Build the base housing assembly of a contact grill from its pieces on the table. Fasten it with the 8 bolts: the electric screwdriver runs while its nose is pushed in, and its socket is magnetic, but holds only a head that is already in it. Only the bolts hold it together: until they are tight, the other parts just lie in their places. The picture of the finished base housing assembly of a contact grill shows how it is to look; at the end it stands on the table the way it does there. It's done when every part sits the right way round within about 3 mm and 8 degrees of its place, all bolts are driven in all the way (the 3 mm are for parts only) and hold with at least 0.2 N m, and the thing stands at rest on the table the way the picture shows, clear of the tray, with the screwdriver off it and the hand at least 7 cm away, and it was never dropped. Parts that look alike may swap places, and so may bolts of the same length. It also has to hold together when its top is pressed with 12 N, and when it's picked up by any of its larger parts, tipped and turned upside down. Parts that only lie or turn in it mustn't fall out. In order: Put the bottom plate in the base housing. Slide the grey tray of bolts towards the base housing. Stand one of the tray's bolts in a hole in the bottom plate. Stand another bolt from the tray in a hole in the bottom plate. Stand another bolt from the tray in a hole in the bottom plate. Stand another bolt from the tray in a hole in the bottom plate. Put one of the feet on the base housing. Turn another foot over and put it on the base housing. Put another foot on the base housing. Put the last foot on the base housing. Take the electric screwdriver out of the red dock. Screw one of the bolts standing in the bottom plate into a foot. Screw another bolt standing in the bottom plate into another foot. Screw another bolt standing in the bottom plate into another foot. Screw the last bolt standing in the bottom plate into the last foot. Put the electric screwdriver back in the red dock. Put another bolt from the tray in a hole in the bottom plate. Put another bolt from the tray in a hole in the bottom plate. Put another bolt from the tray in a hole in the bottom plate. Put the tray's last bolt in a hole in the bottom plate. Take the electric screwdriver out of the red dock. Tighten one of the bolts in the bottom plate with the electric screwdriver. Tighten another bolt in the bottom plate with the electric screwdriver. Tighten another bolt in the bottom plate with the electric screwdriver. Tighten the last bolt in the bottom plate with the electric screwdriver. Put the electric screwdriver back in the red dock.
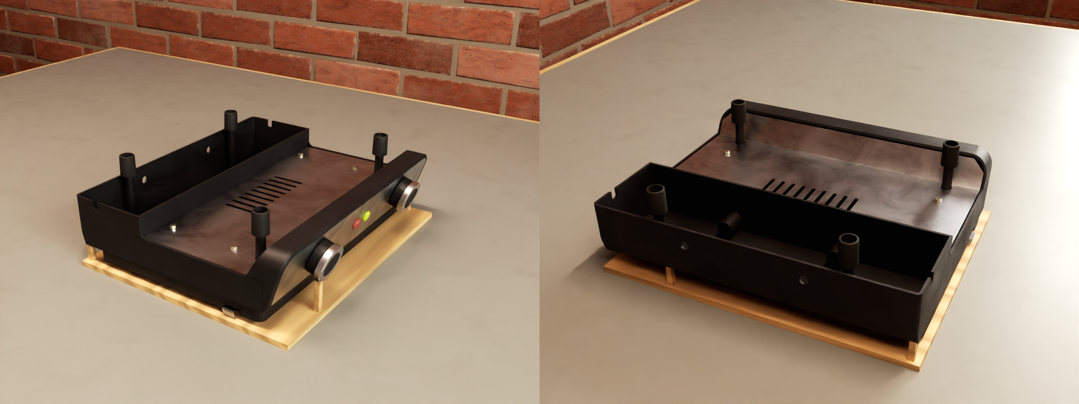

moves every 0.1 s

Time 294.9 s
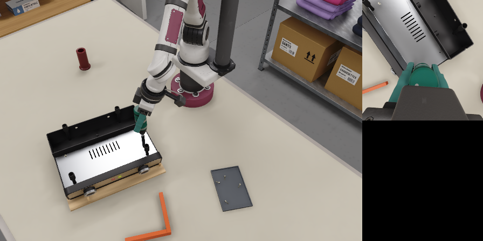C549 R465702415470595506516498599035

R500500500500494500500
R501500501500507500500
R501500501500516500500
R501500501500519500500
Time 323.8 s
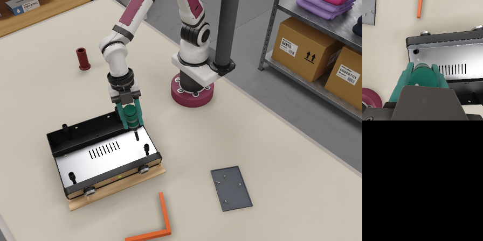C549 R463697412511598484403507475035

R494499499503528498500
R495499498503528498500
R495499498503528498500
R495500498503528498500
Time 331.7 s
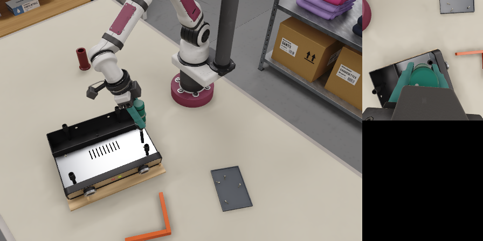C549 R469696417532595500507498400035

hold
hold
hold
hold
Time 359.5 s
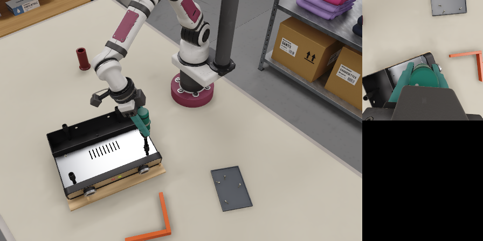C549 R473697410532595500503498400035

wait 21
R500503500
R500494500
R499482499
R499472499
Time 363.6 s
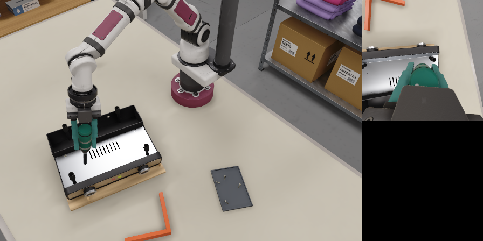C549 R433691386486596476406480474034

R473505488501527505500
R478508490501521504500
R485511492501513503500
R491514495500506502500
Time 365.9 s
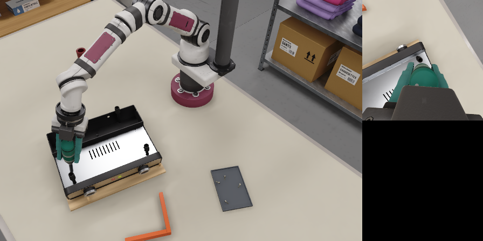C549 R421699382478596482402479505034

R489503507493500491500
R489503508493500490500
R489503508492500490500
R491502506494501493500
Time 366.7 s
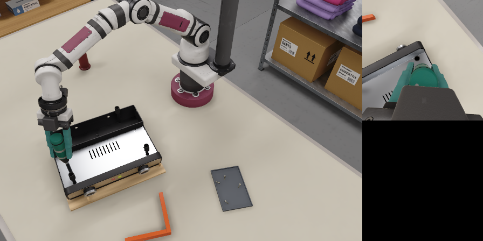C549 R415701386495595468400498507034

R501501499
R502500499
R502500499501499500500
R504500497503496503500
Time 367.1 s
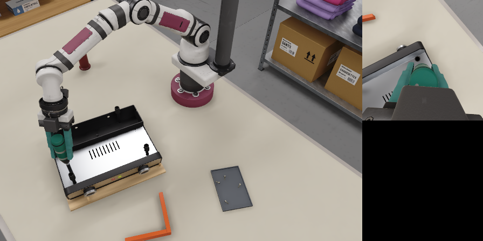C549 R416702386495595469400498507034

R507500494506493506500
R509501493508490508500
R510502493509488508500
R510503493509486507500
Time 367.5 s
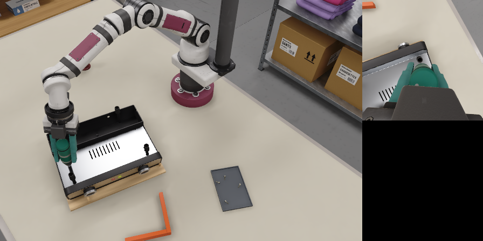C549 R419702383490597476401489495034

R509503494509486506500
R506503496507485503500
R503501498505483500500
R501500500504481497500
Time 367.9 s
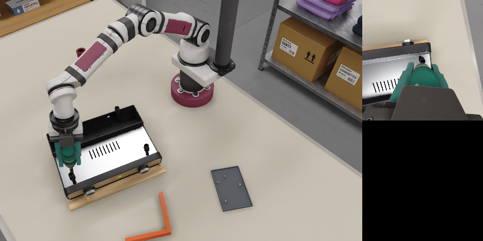C549 R422704382488598486406484470034

R501499501503483496500
R501499500501495499500
R500499500498509502500
R499499500496517503500
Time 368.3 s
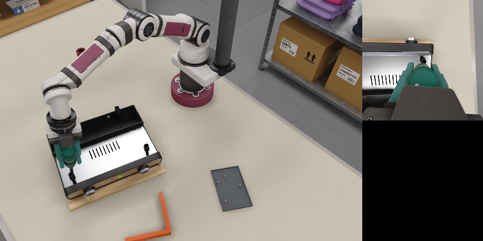C549 R422704382490599487409486462034

R498499500496519503500
R499499500497518503500
R499499500497516502500
R497498503496507497500
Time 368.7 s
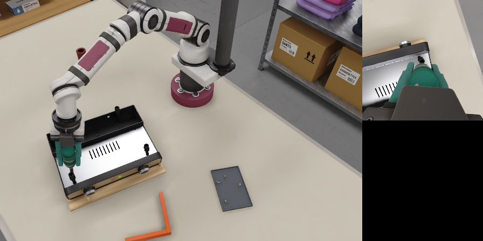C549 R421704381482597485403480487034

R495497507495496492500
R493497508494489489500
R493497508494488489500
R493498508493488490500
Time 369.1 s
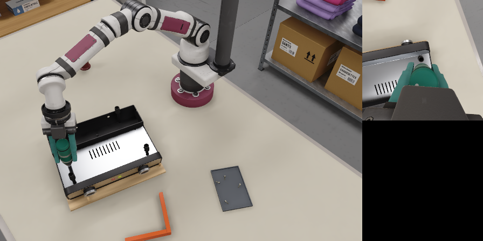C549 R418702384497597476403492478034

R493499508493489491500
R495499505495499494500
R497499502498511498500
R499494500500511500500
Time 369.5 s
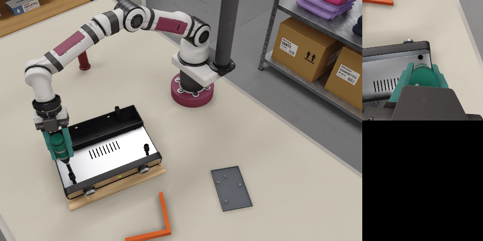C549 R416702387505595468403498476034

R500488500
R499484500
R499484501
R499489501500501500500
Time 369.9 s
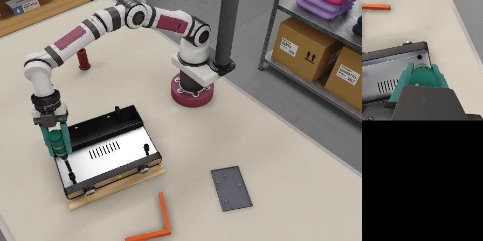C549 R416697387504595469402498480034

hold
hold
hold
hold
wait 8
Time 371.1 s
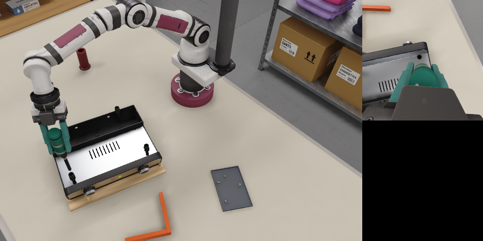C549 R416696387504595468402498481034

hold
hold
hold
hold
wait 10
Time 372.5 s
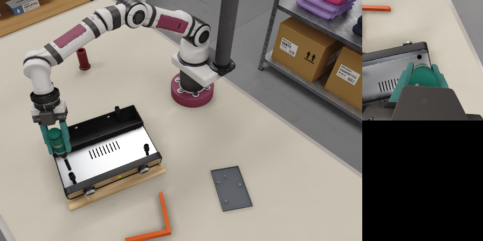C549 R416696387504595468402498481034

hold
hold
hold
hold
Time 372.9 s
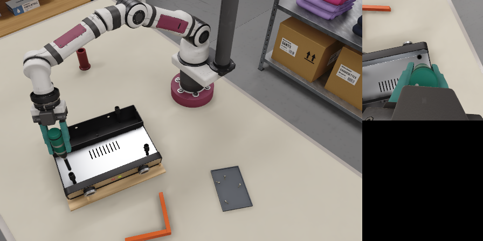C549 R416696387504595468402498481034

hold
hold
hold
hold
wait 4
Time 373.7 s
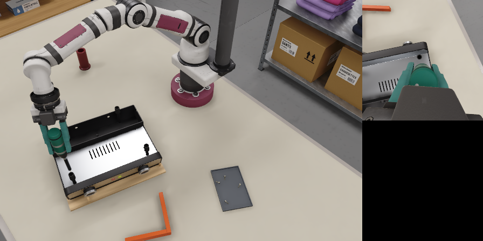C549 R416696387504595468402498481034

hold
hold
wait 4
R501493500
R501483500
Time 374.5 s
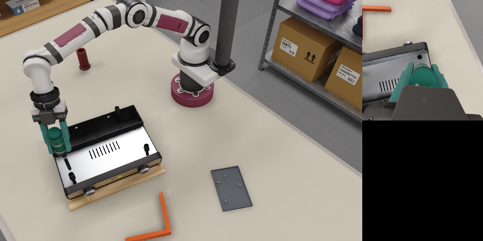C549 R416694387504595468402498481034

R502474495
R505471487
R507480483
R507494484
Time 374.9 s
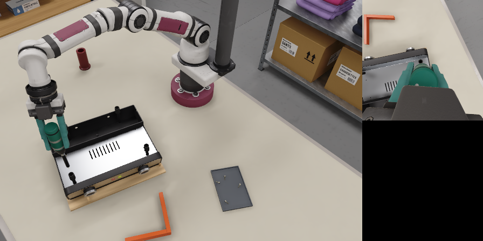C549 R418685382504595469402498481034

R505502489
hold
hold
hold
hold
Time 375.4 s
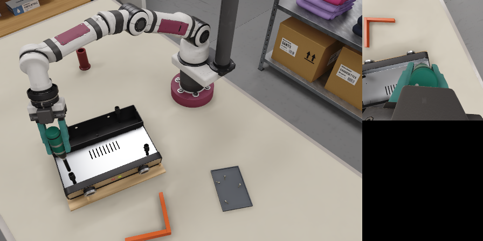C549 R419686380504595468402498481034

R500499500
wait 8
R500503500
R500509500
R501513500
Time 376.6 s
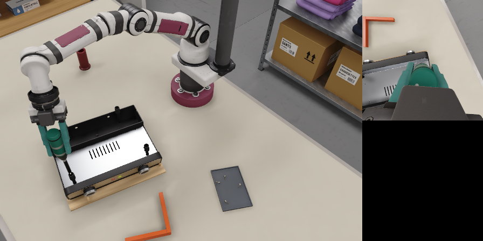C549 R419688380504595468402498481034

R501513500
R500510500
R500508500
R501506500
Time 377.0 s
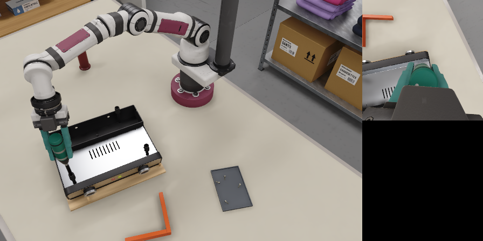C549 R419693380504595468402498481034

R501505500
R500503500
hold
hold
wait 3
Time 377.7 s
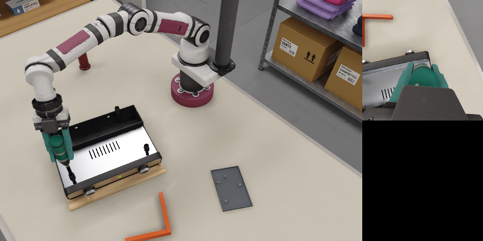C549 R419694380504595468402498481034

R500501500
R500504500
R500506500
R500508500
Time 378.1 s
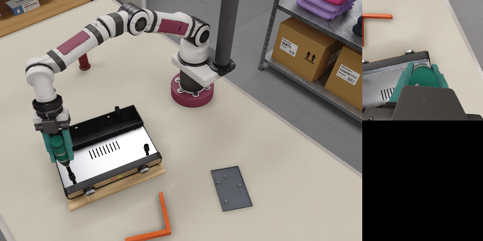C549 R419695380504595468402498481034

R500508500
hold
hold
R500507499
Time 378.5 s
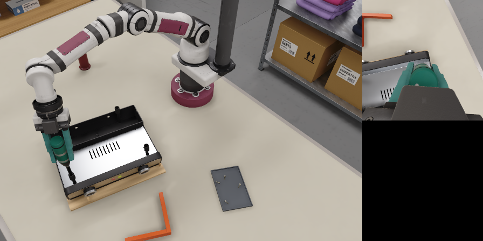C549 R419695380504595468402498481034

hold
R500508500
hold
hold
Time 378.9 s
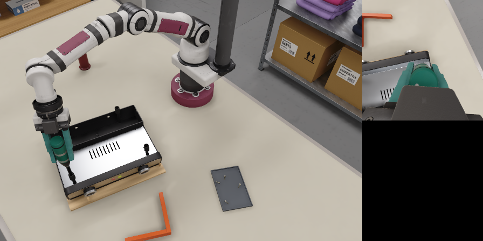C549 R419696380504595468402498481034

hold
hold
hold
hold
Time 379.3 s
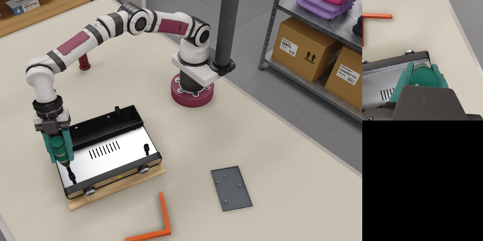C549 R419696380504595468402498481034

hold
hold
hold
hold
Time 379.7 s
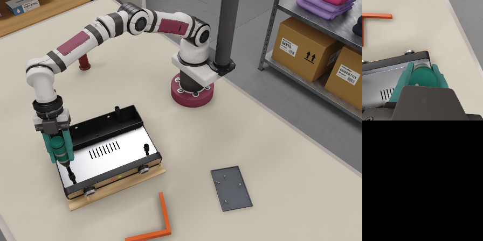C549 R419696380504595468402498481034

hold
hold
R500507499
hold
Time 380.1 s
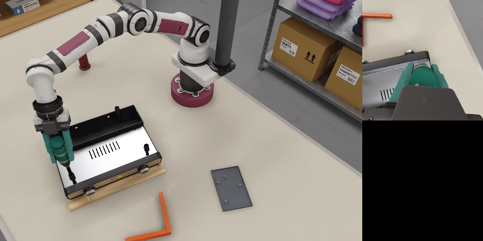C549 R419696380504595468402498481034

hold
R500508500
hold
hold
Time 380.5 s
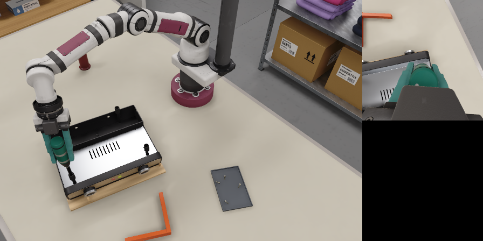C549 R419696380504595468402498481034

R500507499
hold
hold
R500508500
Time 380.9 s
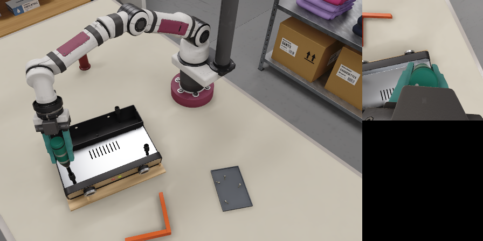C549 R419696380504595468402498481034

hold
R500507500
hold
hold
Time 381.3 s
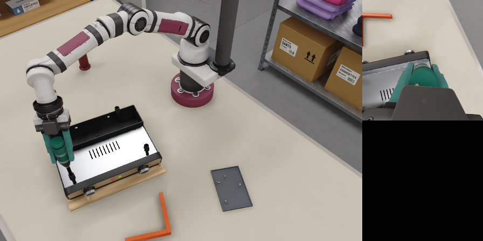C549 R419696380504595468402498481034

R500507499
hold
hold
R500507500
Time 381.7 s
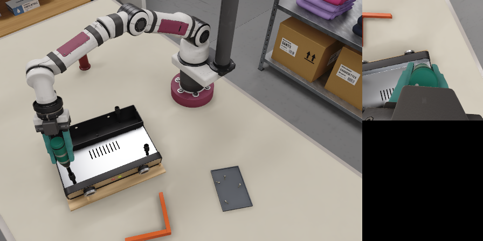C549 R419696380504595468402498481034

hold
hold
hold
R500507499
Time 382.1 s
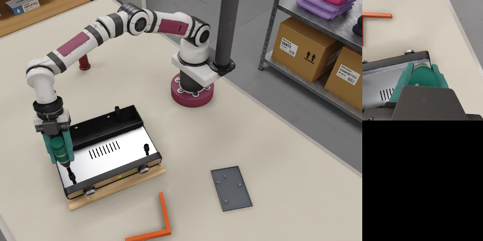C549 R419696380504595468402498480034

hold
hold
hold
hold
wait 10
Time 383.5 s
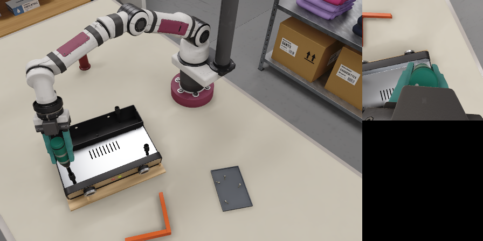C549 R419696380504595468402498481034

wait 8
R500505500
R500497500
R500486500
R501476500
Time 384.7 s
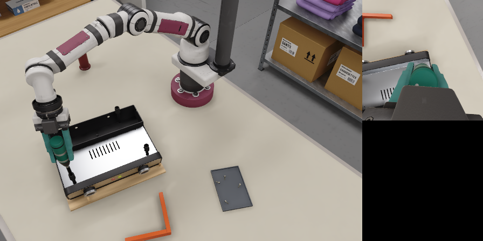C549 R419694380504595468402498481034

R499471503501500501500
R494480513505502504500
R489494525510504507500
R487508533513506509500
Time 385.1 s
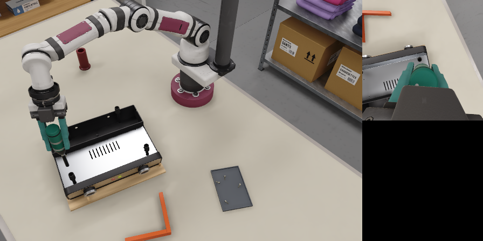C549 R417687384498597474402494484034

R487517533514506510500
R490520526511505508500
R494519517507503505500
R497517509504502502500
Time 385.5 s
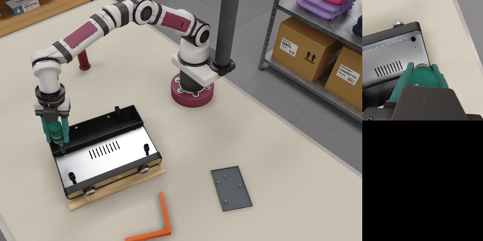C549 R413695395486599489402485489034

R499514504
hold
R499502501
hold
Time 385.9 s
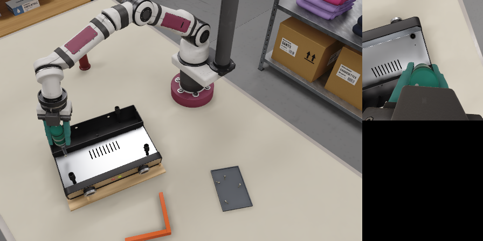C549 R412698396486599491402485489034

R500499500
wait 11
R500500500
R499504501
R498509502
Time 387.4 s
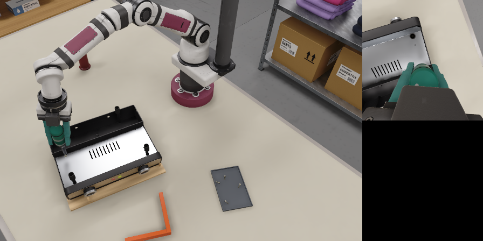C549 R412699396486599491402485489034

R497510502
R497508501
R498505501
R500503501
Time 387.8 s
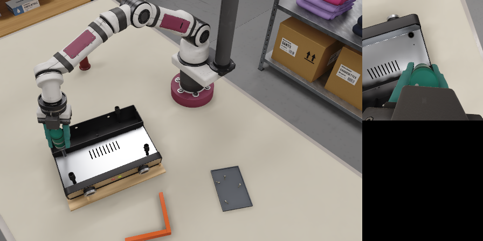C549 R411703396486599491402485489034

R500502501
R499500501
R499500502
R498500502499499500500
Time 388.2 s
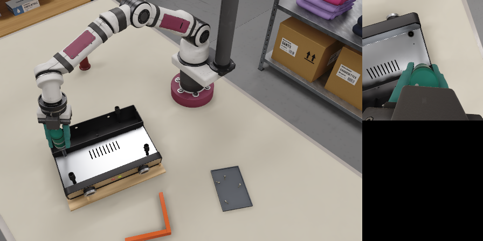C549 R411703397486599491402485489034

R496498505496496496500
R494497508492493493500
R493496510490489492500
R494496510490486492500
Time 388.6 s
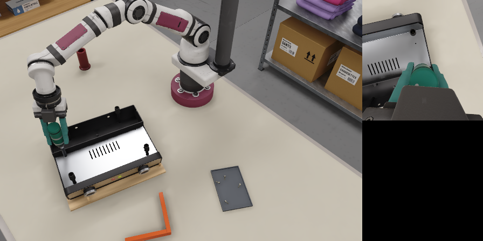C549 R409703400497598480402493481034

R495497510491484493500
R496497509491483494500
R497498506495483497500
R500499503498482499500
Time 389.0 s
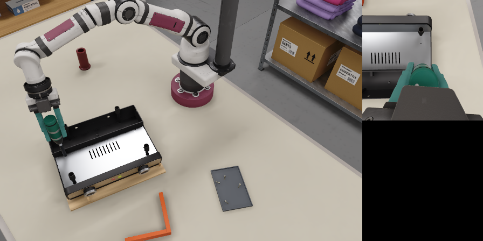C549 R407702404511595471409498459034

R501499501500483500500
R501500501500486501500
R500500500500499501500
R498499499500512500500
